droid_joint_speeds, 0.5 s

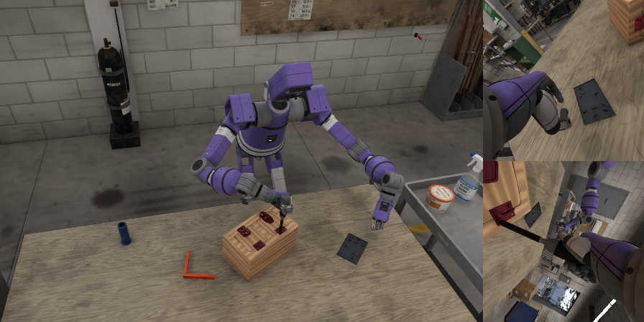R joints 76 45 -35 98 94 -48 -110, 635 -128 303, 90 28 -33, -32 94 -8, 0, tips 65 96 78, 21 30 72, 6 27 61, -11 24 59. L joints 76 38 -26 69 66 -74 -34, 629 286 131, 0 1 -100, -77 64 0, 7, tips 17 -31 107, 18 -62 108, 7 -43 74, -10 -40 66. Torso joints 416. Base. Camera 1487 -604 1386, -73 22 -64, 27 96 3

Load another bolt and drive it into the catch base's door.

[-0.03, 0.00, 0.00, 0.00, -0.01, 0.03, -0.03, 1.00, 0.000, 0.000, 0.000, 0.000, 0.000, 0.000, 0.000, 0.000, 0.000, 0.000, 0.000, 0.000, 0.00, 0.00, 0.00, -0.01, 0.00, 0.00, 0.00, 0.92, 0.000, 0.000, 0.000, 0.000, 0.000, 0.000, 0.000, 0.000, 0.000, 0.000, 0.000, 0.000, 0.000, 0.000, 0.000, 0.000]
